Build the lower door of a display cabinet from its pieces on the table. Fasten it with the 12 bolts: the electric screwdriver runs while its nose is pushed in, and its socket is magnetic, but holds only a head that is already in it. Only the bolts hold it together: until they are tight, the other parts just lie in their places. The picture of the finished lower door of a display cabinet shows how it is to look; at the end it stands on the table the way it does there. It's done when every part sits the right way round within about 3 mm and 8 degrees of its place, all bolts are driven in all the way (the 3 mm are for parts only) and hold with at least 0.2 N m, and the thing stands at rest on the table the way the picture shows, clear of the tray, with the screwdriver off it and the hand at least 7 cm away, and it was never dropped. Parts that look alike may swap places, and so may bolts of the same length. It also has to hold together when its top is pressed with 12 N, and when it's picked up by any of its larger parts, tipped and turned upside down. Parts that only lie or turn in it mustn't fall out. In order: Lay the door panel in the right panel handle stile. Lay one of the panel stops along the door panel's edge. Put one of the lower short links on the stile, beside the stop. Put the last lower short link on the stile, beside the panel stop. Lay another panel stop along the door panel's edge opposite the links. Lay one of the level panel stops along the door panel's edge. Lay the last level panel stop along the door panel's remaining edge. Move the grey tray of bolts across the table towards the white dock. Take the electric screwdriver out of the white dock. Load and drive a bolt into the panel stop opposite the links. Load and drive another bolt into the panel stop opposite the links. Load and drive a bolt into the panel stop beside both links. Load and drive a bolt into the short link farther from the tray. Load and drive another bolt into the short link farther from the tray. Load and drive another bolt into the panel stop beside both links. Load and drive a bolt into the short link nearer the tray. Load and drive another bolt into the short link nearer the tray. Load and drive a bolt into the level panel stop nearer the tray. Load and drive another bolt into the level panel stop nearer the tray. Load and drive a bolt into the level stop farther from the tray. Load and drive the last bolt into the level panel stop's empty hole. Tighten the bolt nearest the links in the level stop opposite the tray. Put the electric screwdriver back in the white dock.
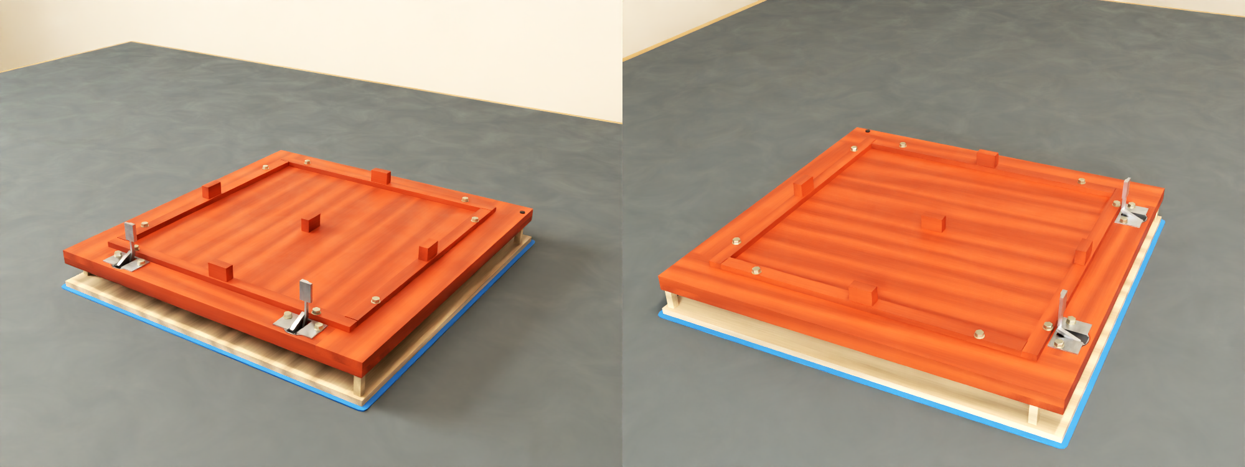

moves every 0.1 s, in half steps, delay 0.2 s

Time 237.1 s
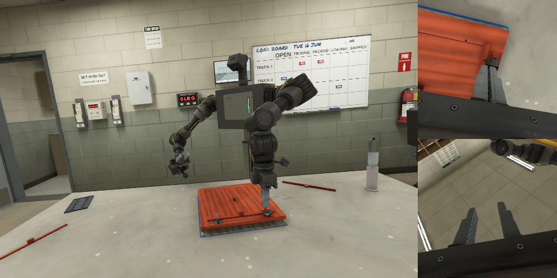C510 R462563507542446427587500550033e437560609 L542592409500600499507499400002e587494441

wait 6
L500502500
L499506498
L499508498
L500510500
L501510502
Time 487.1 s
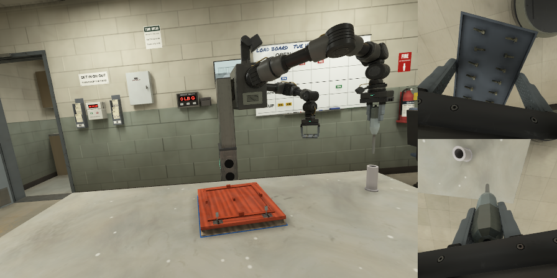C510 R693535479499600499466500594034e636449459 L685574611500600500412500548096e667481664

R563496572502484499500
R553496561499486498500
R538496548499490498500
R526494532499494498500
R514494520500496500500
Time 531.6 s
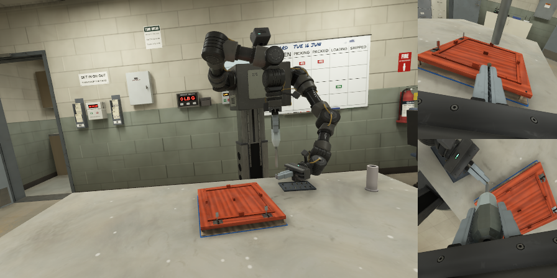C510 R568535455500600500473500404034e512443465 L568585455405507470470500595002e661535518

R501530502
R501522502
R500512500 L500498500
R501508502e504500500
R500506500
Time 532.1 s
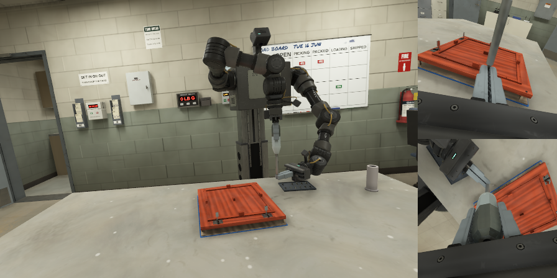C510 R569542455500600500473500404034e513449463 L568585455405507470470500595002e661535518

R501508502498500501500
R499508503
R499508503
R498504501
R499500503
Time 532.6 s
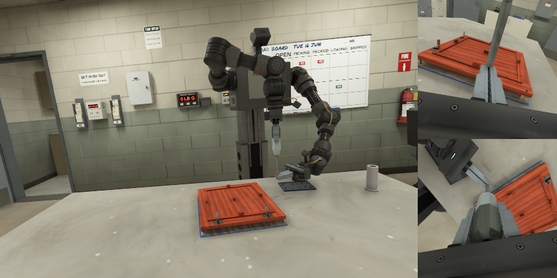C510 R569544455500600500473500404034e514449463 L568585455405507470470500595002e661535517

R499496503
R499496503
R498496501
hold
hold
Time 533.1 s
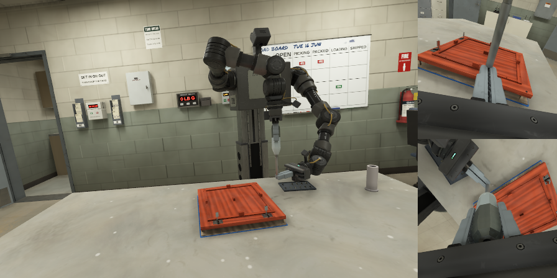C510 R568543455500600499473499404034e514449464 L568585455405507470470500595002e661535517

hold
hold
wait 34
L501500502500500500514
L501500502500500500506
hold
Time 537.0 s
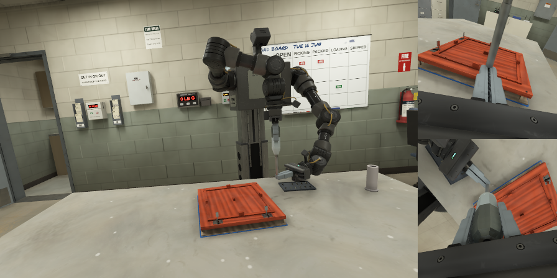C510 R568543455501600500473500404034e513449464 L568585455405507470470500595002e661535517

L500500500500500500495
hold
L500498500500500500495
hold
hold
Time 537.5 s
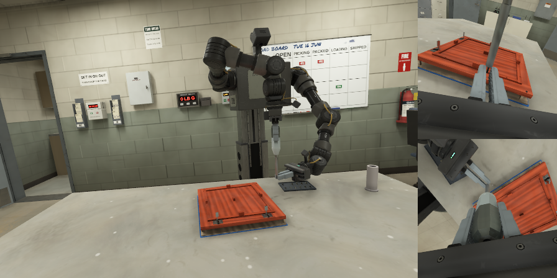C510 R568543455500600499473499404034e513449464 L568585455405507470470500595007e661535517

L501500502
R501496502 L506500504
R501492502 L512498506500500500507
R492488502 L522500509505498496500
R478484504 L528502513512498492500
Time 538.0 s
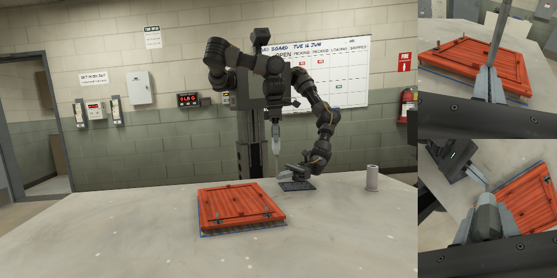C510 R569543455501600500473500404034e513448464 L569585455405507470470500595002e662534518

R459484511 L532504516525496484500
R436490515 L533508518541492474500
R413500517 L529512524556484465500e565430465
R399508519 L524514528567478455500
R393510522e401504529 L524514531573470448500
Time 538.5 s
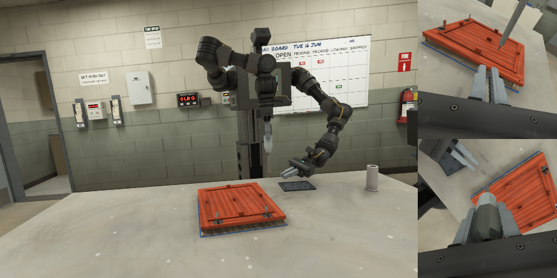C510 R556541458500600499473499404034e500447466 L577587459411532469461479590007e678525513

R395510521 L525516535573464443500
R395510521 L528514535567456441500
R397510520 L530512535562450440500
R395510521e408510554 L529510533555446439500
R396512518 L529510533548444437500
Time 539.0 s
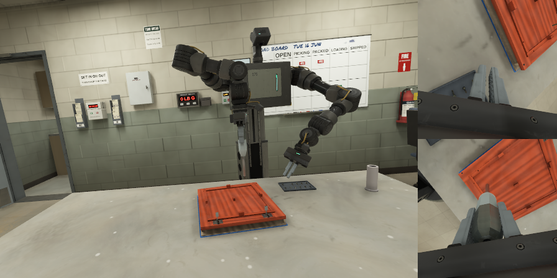C510 R528544463500600499473499404034e474450475 L584591468449584480420463548007e673507500

R397512520 L525514530537448443500
R398510522 L521520525528456451500
R406508520 L514524520519468466500
R418508519e440512564 L508526516512480479500
R440506513 L504524509506490488500
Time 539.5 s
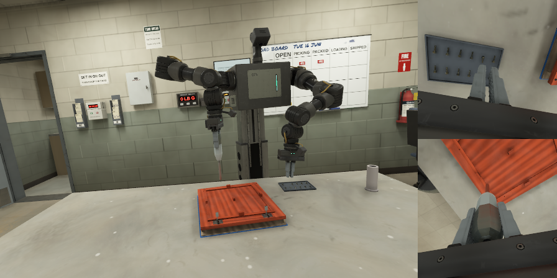C510 R502548468501600500473500404034e452455493 L590595475495600497400495502007e647502494

R464502508 L502518504
R484500503 L501510502
hold
L500500500
L500500500
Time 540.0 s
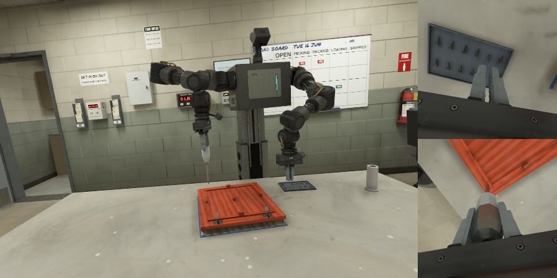C510 R492549470500600500473500404034e445456500 L590599476500600500400500498007e642504495

hold
hold
hold
hold
hold
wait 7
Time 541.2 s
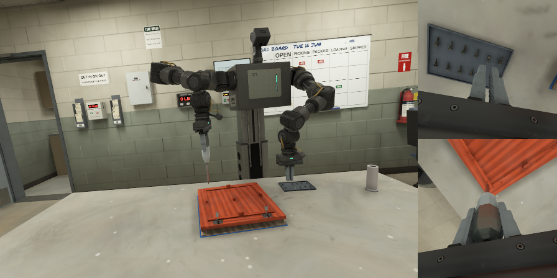C510 R492549470500600500473500404034e446456500 L590599476500600500400500498007e641504495

hold
hold
hold
hold
hold
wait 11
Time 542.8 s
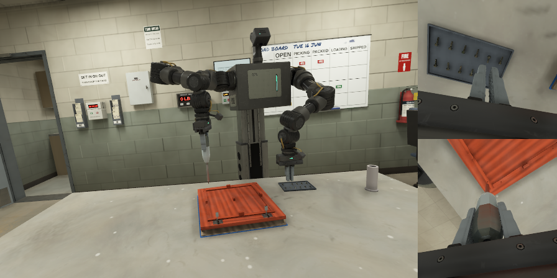C510 R492549470500600500473500404034e446456500 L590599475500600500400500498007e641504495

hold
hold
hold
hold
hold
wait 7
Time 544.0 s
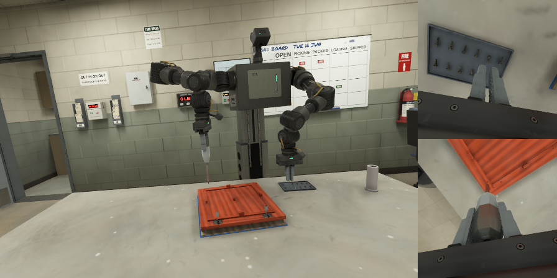C510 R492549470500600500473500404034e446456500 L590599475500600500400500498007e641504495

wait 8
L500502500
R502504499 L500508500
R502512499 L501516502
R503522501 L502526504
R503524501 L502534504
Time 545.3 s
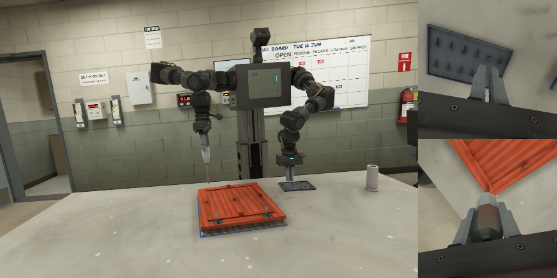C510 R492550470500600500473500404034e446457500 L590600475500600500400500498007e641505496

R503520501 L501532502
R502512499 L500524500
L500514500
R501498502 L498508501500498500500
L499504503
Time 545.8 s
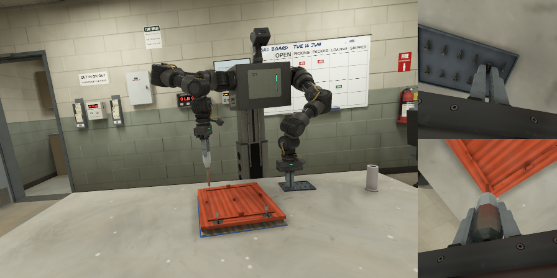C510 R493556469500600500473500404034e447459498 L590607476500600500400500498007e639509498

L501502502
hold
L501502502500500500497
hold
hold
hold
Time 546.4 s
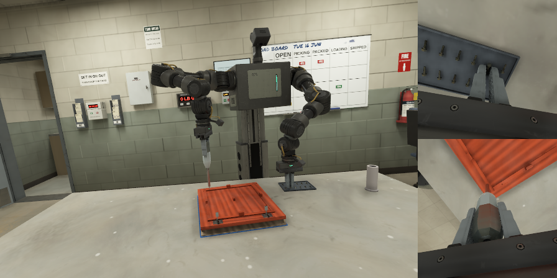C510 R493556469500600500473500404034e447459498 L590608476500600500400500497007e638509498

hold
L501502502500500500497
hold
hold
L500502500500500500505
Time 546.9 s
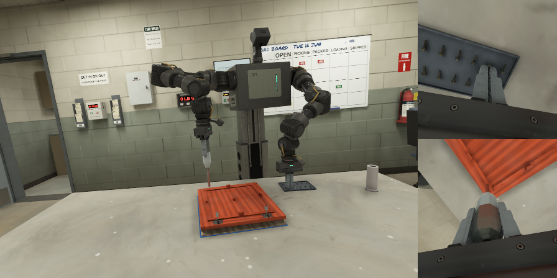C510 R493556469500600500473500404034e447459498 L590608476500600500400500497002e638509498

hold
hold
hold
hold
hold
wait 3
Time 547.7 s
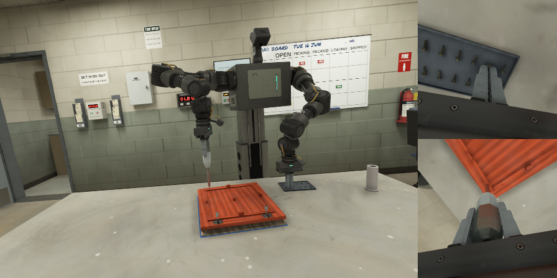C510 R493556470500600500473500404034e447459498 L590608476500600500400500497002e638509498

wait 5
R502498499
hold
hold
R500498500
hold
hold
hold
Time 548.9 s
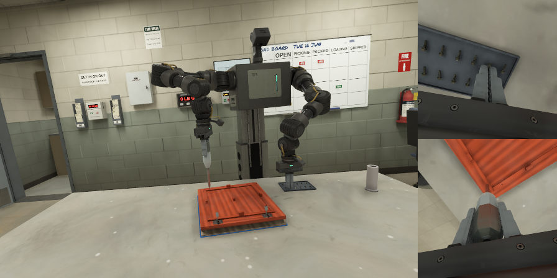C510 R493556469500600500473500404034e447459498 L590608476500600500400500497002e638509498

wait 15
R500498500
R500500500
R500502500
R500504500
hold
R500498500 L500500500
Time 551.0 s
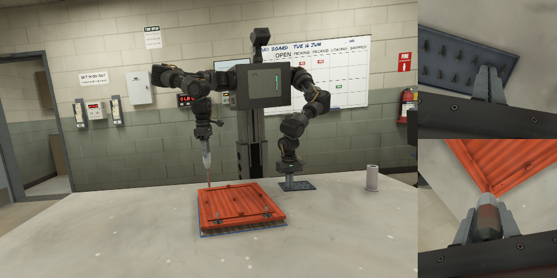C510 R493556469500600500473500404034e447460498 L590608476500600500400500497002e638509498

hold
hold
R501496502
hold
hold
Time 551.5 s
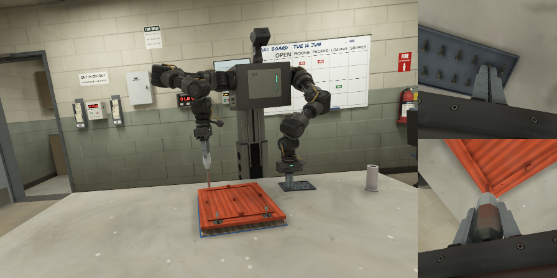C510 R493557469500600500473500404034e447460498 L590608476500600500400500497002e638509498

hold
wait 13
R503498501
hold
hold
R502498499
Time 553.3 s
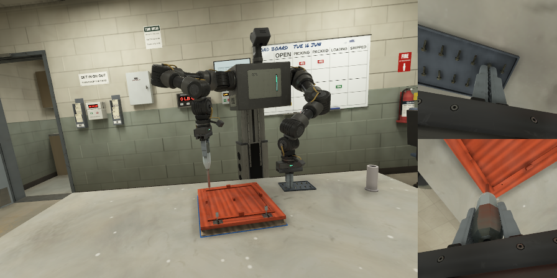C510 R493557469500600500473500404034e447460498 L590608476500600500400500497002e638509498

hold
hold
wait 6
R501498502499500498500
R500500500
hold
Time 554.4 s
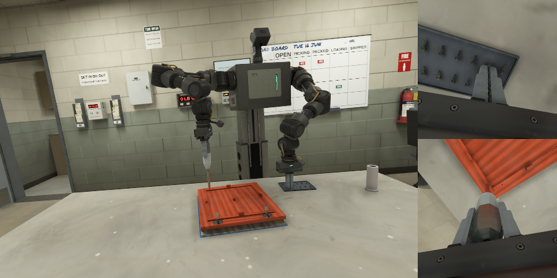C510 R493557469500600500473500404034e447460498 L590608476500600500400500497002e638509498

R503500501
R503500501
R503500501
R500500500
R500500500
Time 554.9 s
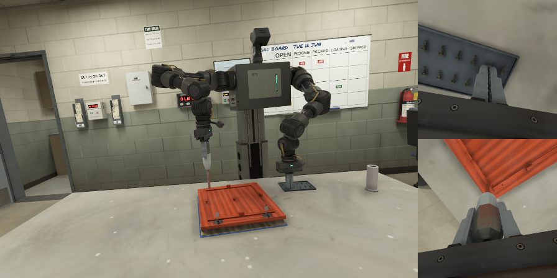C510 R493558469500600500473500404034e447460498 L590608476500600500400500497002e638509498

R500502500
hold
R503502501
R503504501
R502506499
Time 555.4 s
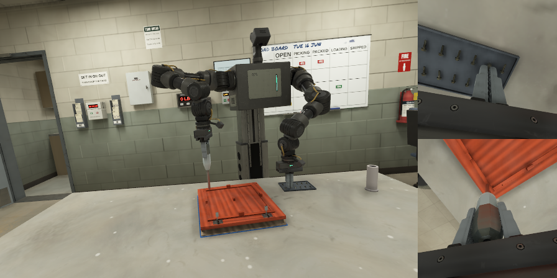C510 R492558469500600500473500404034e447461497 L590608476500600500400500497002e638509498

R500496500
hold
hold
hold
hold
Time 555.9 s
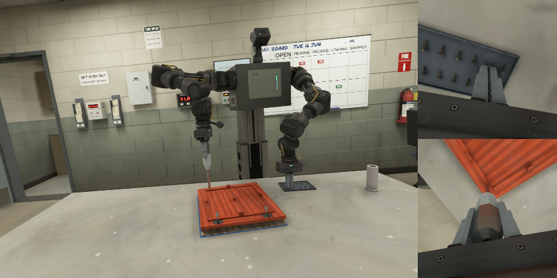C510 R493558469500600500473500404034e447461498 L590608476500600500400500497002e638509498

hold
hold
hold
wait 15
R503500501 L500494500
R503504501 L500488500
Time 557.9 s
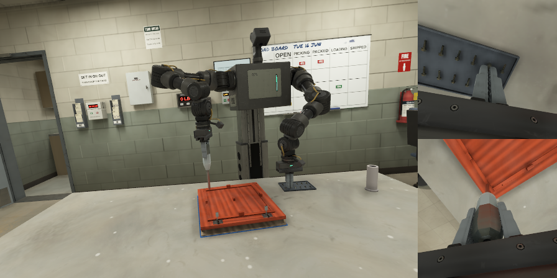C510 R492558469500600500473500404034e447461498 L590608476500600500400500497002e638509498

L500476500499502503500
R500506500 L496468497496506506500
L490462489492516517500
R500506500 L481462483487526528500
L473468475478538542500
